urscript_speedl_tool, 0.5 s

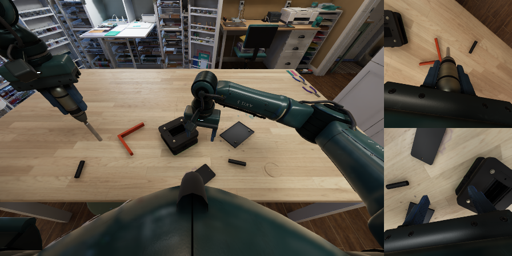R 32 399 320, -1 100 0, -98 -1 22, 80. L -319 234 285, 1 100 0, -94 0 -34, 33. Base. Head 0 48. Camera 1272, 0 74 67, 100 0 0

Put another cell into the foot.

speedl(in_tool([0.003, -0.004, 0.016, 0.00, 0.01, 0.02]), a=5) # right
rq_move(69) # right
speedl(in_tool([0.000, 0.000, 0.000, 0.00, 0.00, 0.00]), a=5) # left
rq_move(255) # left
set_base([0.000, 0.000, 0.000])
set_head([0.00, 0.00])
